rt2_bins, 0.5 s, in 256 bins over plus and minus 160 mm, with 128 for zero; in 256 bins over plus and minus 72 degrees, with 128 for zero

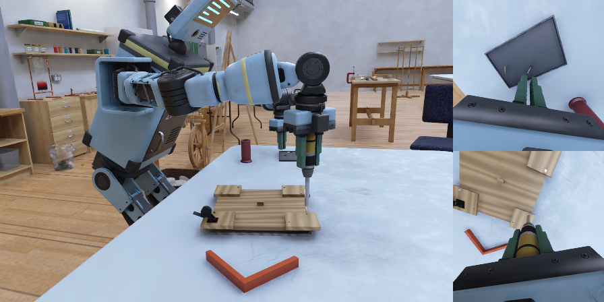R 641 -436 164, -2 2 -100, 72 70 0, 30. L 487 204 43, 0 1 -100, -50 -87 -1, 8. Base. Camera 694 -1209 385, -30 92 -24, 95 30 -4

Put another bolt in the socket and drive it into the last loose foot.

0 128 128 126 128 128 128 254 128 128 128 128 128 128 235 128 128 128
